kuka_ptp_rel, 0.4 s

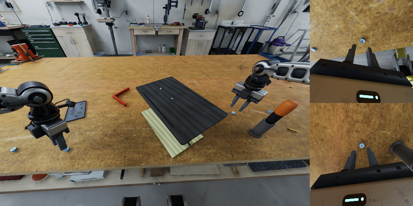R joints 105 58 -123 70 -75 73 -113, 497 -446 56, 0 0 -100, -86 -51 0, 32. L joints 107 73 -120 117 -88 90 14, 322 352 54, -22 13 -97, -49 -87 -1, 32. Torso joints 313. Base. Head -2 42. Camera 123 -3 432, 74 -3 -67, -3 -100 0

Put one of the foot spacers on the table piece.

L: PTP_REL {A1 -0.14, A2 -0.14, A3 0.01, A4 0.15, A5 -0.03, A6 -0.14, A7 0.28}
